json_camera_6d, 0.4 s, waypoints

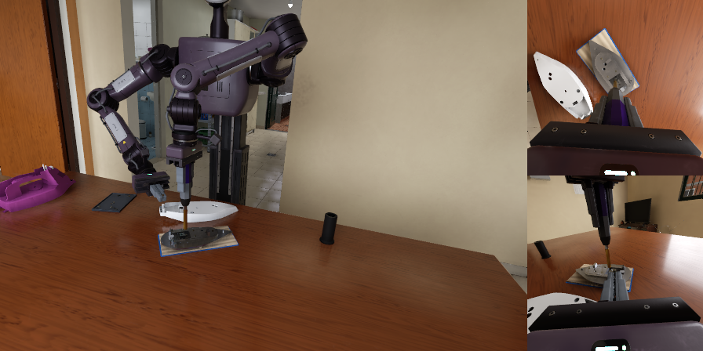R -323 69 934, 59 49 -64, -78 14 -61, 2. L -220 28 828, -9 94 32, -28 29 -92, 29. Base. Camera 493, 8 -94 -32
{"right": {"position": [-0.323, 0.069, 0.934], "rotation": [0.207, -0.863, -0.460, -0.780, 0.138, -0.610], "gripper": 0.002}, "left": {"position": [-0.220, 0.028, 0.828], "rotation": [0.957, 0.172, -0.236, -0.278, 0.288, -0.916], "gripper": 0.029}, "base": [0.000, 0.000, 0.000]}

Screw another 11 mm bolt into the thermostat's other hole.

{"right": {"position": [-0.324, 0.068, 0.935], "rotation": [0.208, -0.863, -0.461, -0.780, 0.137, -0.610], "gripper": 0.000}, "left": {"position": [-0.275, -0.055, 0.854], "rotation": [0.957, 0.169, -0.237, -0.278, 0.289, -0.916], "gripper": 0.000}, "base": [0.000, 0.000, 0.000]}
